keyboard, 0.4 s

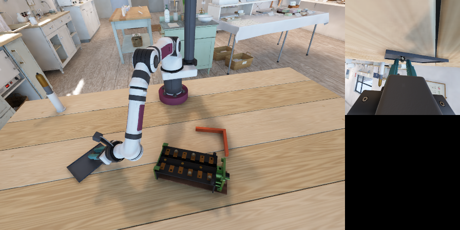R -338 521 369, -80 50 32, -37 0 -93, 21. Camera 539, -3 66 75, 100 4 0

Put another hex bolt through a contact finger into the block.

> x21
